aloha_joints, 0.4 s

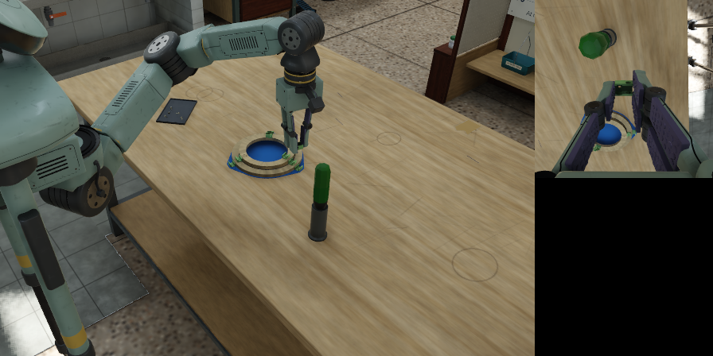R joints -27 111 67 93 66 110 29, 655 -193 272, 0 -1 -100, -97 24 -1, 19. Torso joints 580. Base. Camera 8 -901 927, 49 61 -62, 78 -62 0
[-0.474, 1.939, 1.169, 1.630, 1.156, 1.912, 0.504, 0.16, 0.580, 0.000, 0.000, 0.000]

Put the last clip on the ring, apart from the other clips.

[-0.684, 1.936, 1.160, 1.635, 1.155, 1.926, 1.209, 0.10, 0.579, 0.000, 0.000, 0.000]
